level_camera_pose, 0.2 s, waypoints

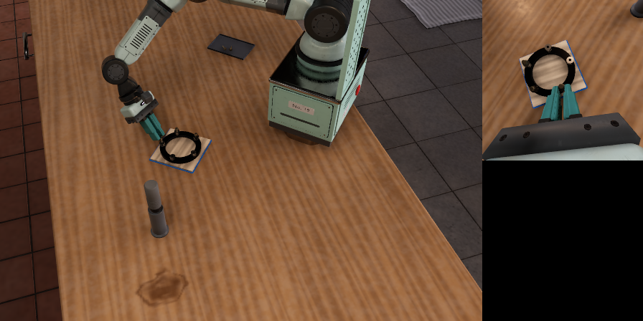R -243 1111 1083, 45 84 -29, -54 0 -84, 11. Camera 1928, 0 75 66, 100 0 0
R439778521545584471446500416011

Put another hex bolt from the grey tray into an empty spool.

R439778521545584471446500416000
